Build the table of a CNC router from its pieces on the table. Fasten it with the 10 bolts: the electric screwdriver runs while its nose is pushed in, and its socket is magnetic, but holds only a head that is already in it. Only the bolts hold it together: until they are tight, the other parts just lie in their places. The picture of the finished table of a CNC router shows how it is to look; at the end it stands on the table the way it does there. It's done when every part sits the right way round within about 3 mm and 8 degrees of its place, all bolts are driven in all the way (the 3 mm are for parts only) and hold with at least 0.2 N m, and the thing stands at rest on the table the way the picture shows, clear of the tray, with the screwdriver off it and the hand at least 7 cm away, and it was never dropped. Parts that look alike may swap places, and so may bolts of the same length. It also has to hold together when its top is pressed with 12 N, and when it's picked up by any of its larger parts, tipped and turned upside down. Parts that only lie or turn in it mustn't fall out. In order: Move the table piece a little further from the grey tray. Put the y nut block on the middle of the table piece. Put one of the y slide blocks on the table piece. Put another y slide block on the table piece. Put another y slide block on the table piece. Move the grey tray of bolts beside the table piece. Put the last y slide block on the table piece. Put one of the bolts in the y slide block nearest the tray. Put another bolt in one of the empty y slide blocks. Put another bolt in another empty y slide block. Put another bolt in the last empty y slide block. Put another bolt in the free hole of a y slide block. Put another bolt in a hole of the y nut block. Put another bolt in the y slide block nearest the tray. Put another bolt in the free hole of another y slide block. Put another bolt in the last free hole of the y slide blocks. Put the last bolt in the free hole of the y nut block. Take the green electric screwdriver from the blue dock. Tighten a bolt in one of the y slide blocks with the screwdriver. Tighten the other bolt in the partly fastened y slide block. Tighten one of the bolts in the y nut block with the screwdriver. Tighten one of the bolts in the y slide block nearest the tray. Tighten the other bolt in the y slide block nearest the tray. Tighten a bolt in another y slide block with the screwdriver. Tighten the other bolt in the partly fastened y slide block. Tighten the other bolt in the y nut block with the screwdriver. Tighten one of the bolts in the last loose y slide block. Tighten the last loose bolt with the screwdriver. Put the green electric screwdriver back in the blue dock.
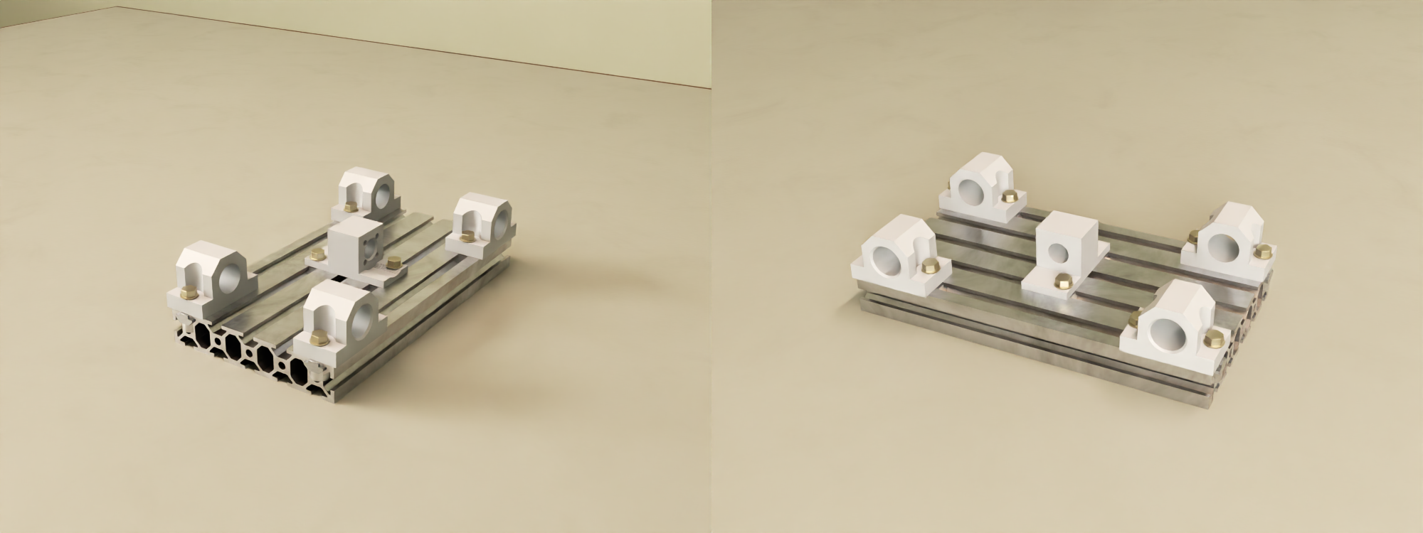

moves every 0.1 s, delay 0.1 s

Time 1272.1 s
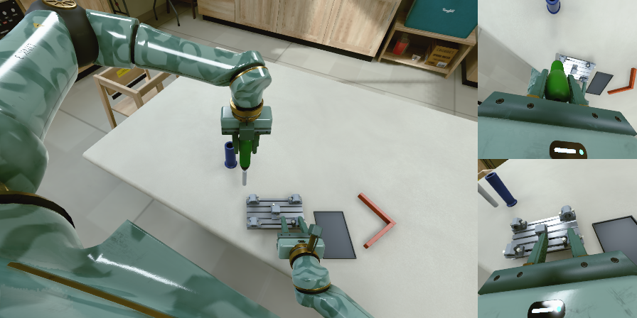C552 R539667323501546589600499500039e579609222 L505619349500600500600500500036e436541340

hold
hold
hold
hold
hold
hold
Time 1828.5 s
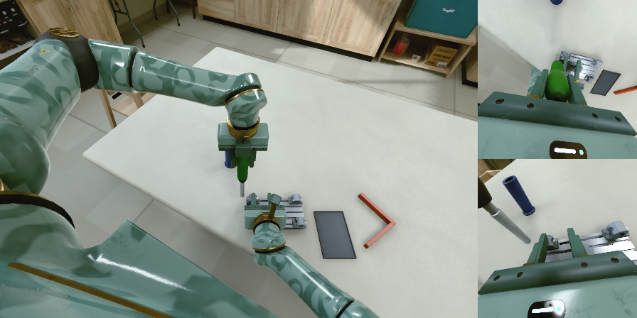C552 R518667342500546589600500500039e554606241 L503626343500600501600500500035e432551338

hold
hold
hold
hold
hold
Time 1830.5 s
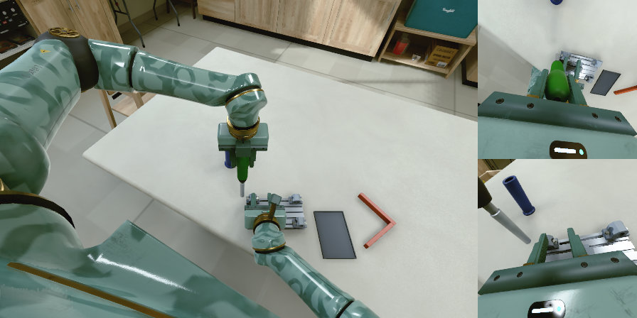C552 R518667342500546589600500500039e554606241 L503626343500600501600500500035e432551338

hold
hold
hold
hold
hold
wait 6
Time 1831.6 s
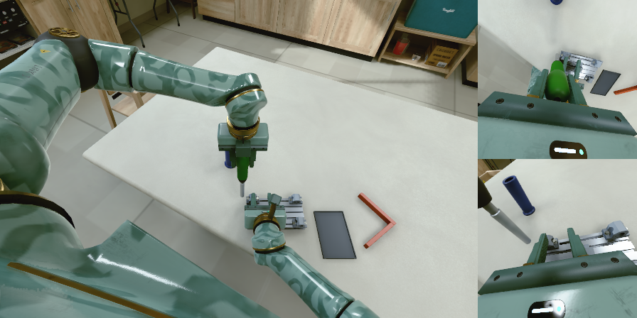C552 R518667342500546589600500500039e554606241 L503626343500600501600500500035e432551338

hold
hold
hold
hold
hold
hold
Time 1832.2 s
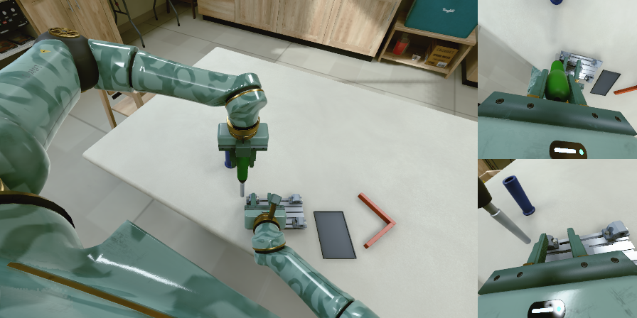C552 R518667342500546589600500500039e554606241 L503626343500600501600500500035e432551338

hold
hold
hold
hold
hold
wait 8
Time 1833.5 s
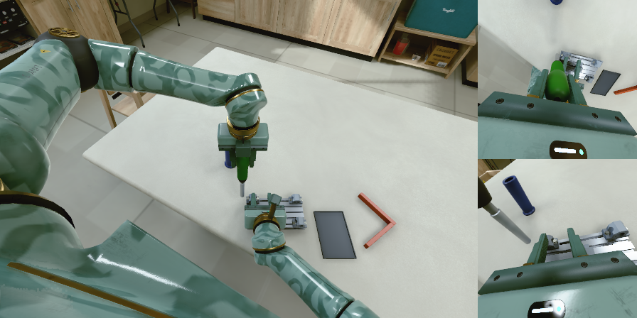C552 R518667342500546589600500500039e554606241 L503626343500600501600500500035e432551338

hold
hold
hold
hold
hold
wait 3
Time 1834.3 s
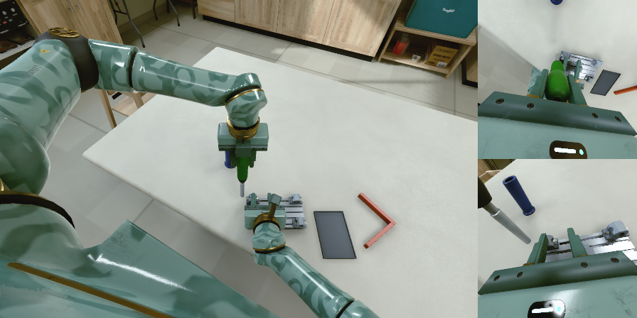C552 R518667342500546589600500500039e554606241 L503626343500600501600500500035e432551338

hold
hold
hold
hold
hold
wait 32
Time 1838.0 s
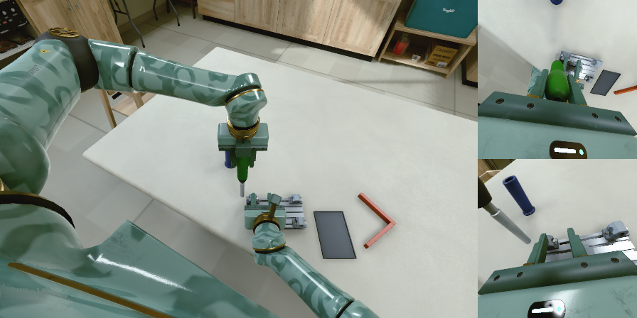C552 R518667342500546589600500500039e554606241 L503626343500600501600500500035e432551338

hold
hold
hold
hold
hold
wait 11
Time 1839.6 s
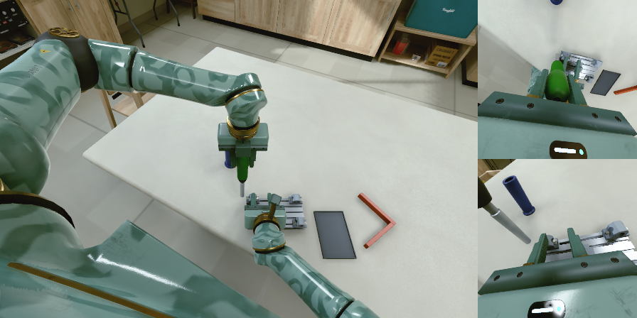C552 R518667342500546589600500500039e554606241 L503626343500600501600500500035e432551338

hold
hold
hold
hold
hold
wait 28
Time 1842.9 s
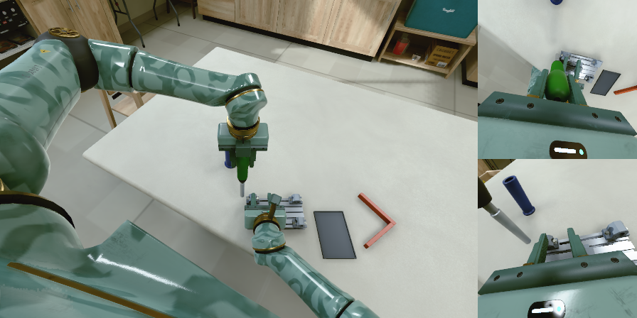C552 R518667342500546589600500500039e554606241 L503626343500600501600500500035e432551338

hold
hold
hold
hold
hold
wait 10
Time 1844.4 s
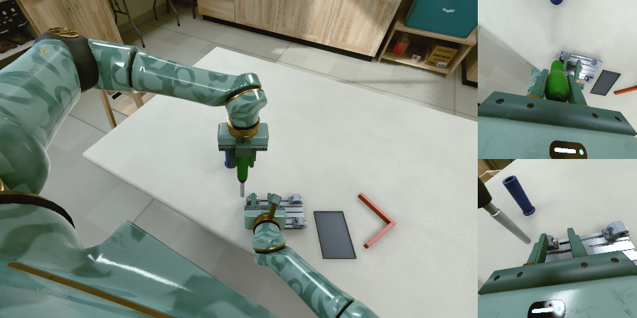C552 R518667342500546589600500500039e554606241 L503626343500600501600500500035e432551338

hold
hold
hold
hold
hold
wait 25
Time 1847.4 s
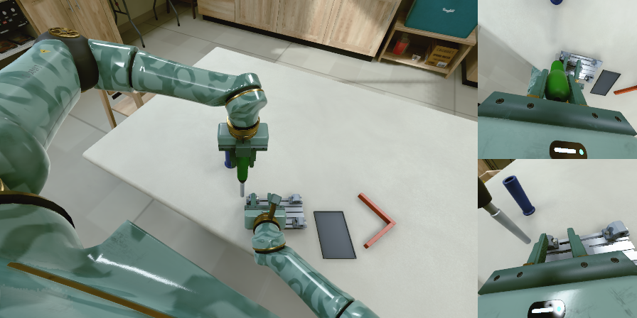C552 R518667342500546589600500500039e554606241 L503626343500600501600500500035e432551338

hold
hold
hold
hold
hold
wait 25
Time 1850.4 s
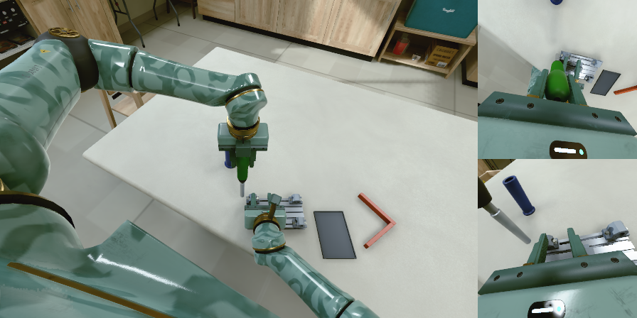C552 R518667342500546589600500500039e554606241 L503626343500600501600500500035e432551338

hold
hold
hold
hold
hold
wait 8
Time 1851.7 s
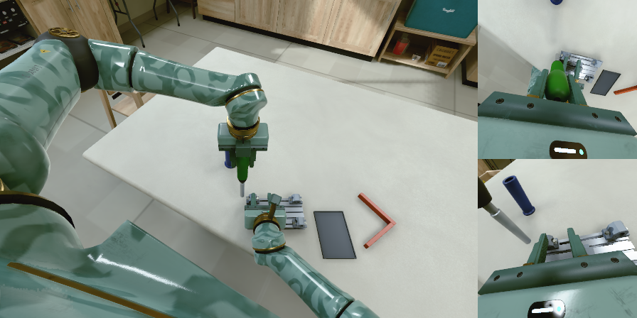C552 R518667342500546589600500500039e554606241 L503626343500600501600500500035e432551338

hold
hold
hold
hold
hold
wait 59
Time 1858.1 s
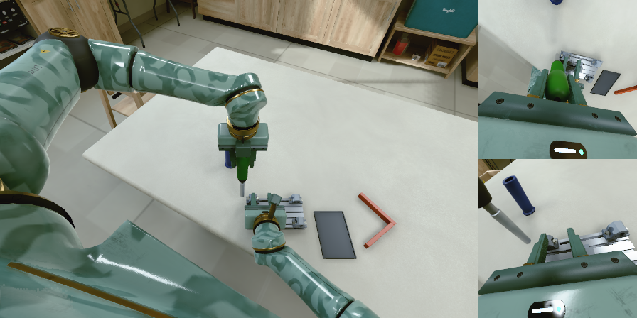C552 R518667342500546589600500500039e554606241 L503626343500600501600500500035e432551338

hold
hold
hold
hold
hold
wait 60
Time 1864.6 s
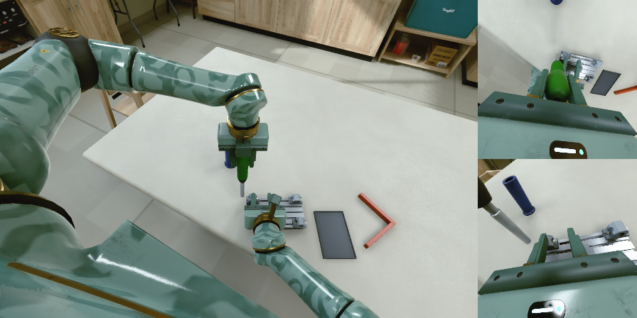C552 R518667342500546589600500500039e554606241 L503626343500600501600500500035e432551338

hold
hold
hold
hold
hold
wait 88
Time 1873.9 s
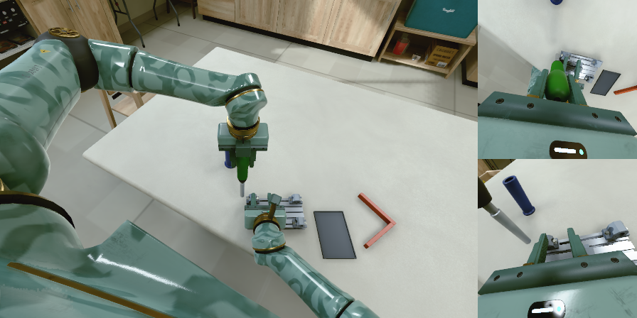C552 R518667342500546589600500500039e554606241 L503626343500600501600500500035e432551338

hold
hold
hold
hold
hold
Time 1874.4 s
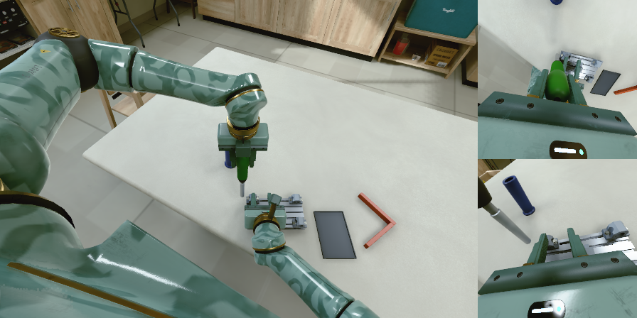C552 R518667342500546589600500500039e554606241 L503626343500600501600500500035e432551338

hold
hold
hold
hold
hold
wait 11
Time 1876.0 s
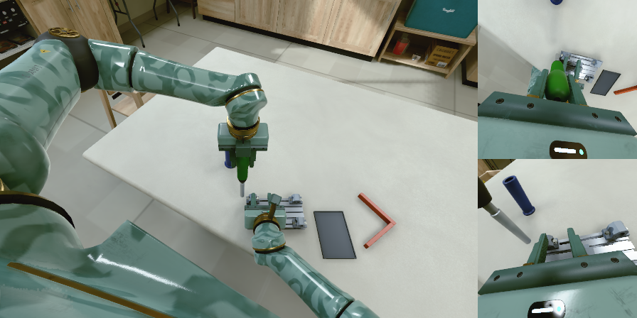C552 R518667342500546589600500500039e554606241 L503626343500600501600500500035e432551338

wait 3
L503500499
L507502499
L509502499
L510502499
L507504500
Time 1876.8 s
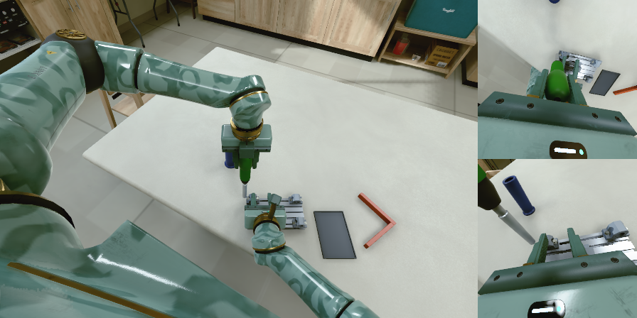C552 R518667342500546589600500500039e554606241 L506627343500600501600500500035e436552339

L504506500
L501505500
hold
hold
hold
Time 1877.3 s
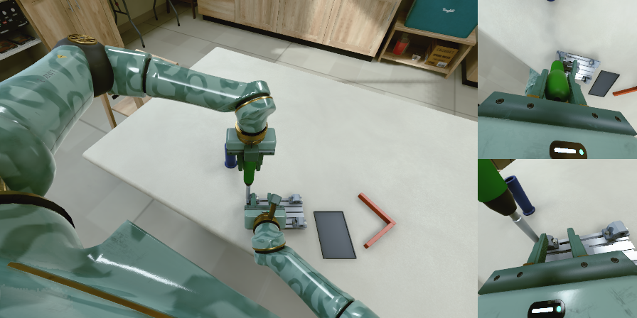C552 R518667342500546589600500500039e554606241 L507629343500600501600500500035e437554339

hold
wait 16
L501499500
L501499499
L501500499
hold
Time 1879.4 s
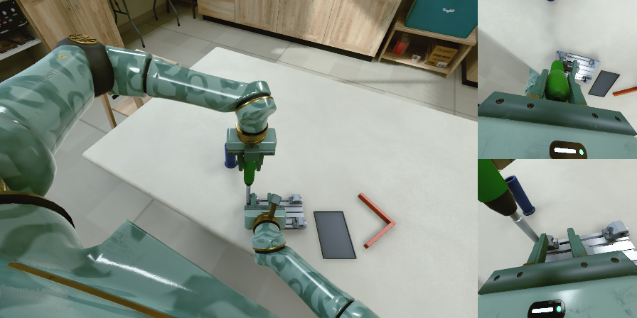C552 R518667342500546589600500500039e554606241 L508629343500600501600500500035e438554339

L500501499
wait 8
L500502499
hold
L500502500
L500503500
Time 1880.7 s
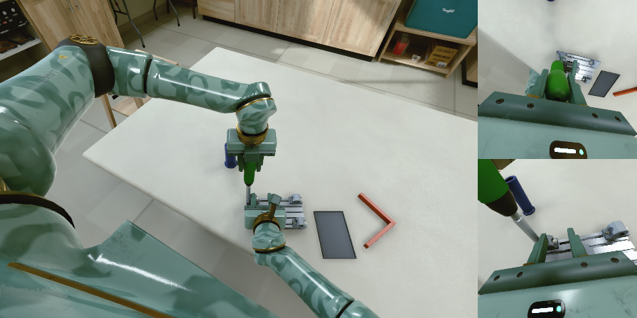C552 R518667342501546589600500500039e554606241 L508630343500600501600500500035e438554339

hold
L500503500
hold
hold
hold
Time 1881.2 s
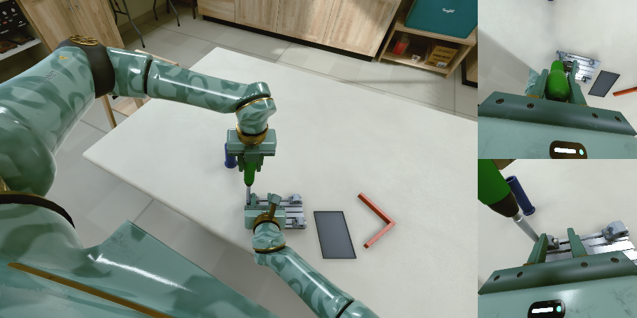C552 R518667342500546589600500500039e554606241 L508630343500600501600500500035e438554339

hold
L500499500
hold
L500499500
hold
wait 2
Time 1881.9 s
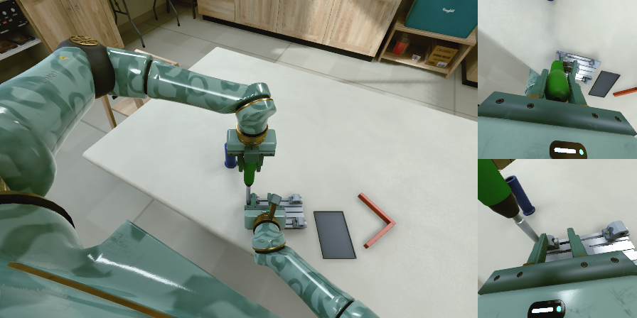C552 R518667342500546589600500500039e554606241 L508630343500600501600500500035e438554339

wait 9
L500501499
L500504499
L500505499
L500504500500500500500
hold
hold
hold
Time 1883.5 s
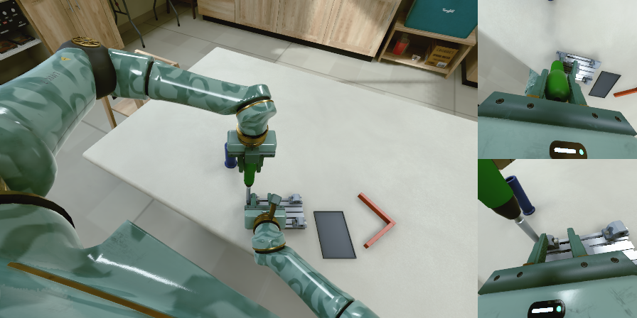C552 R518667342501546589600500500039e554606241 L508631343500600501600500500035e438555339

hold
hold
hold
hold
hold
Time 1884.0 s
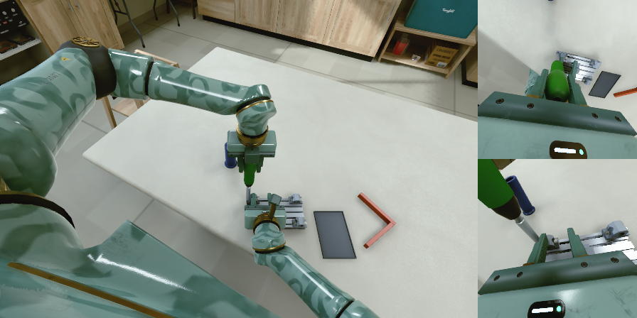C552 R518667342501546589600500500039e554606241 L508631343500600501600500500035e438555339

hold
hold
hold
hold
hold
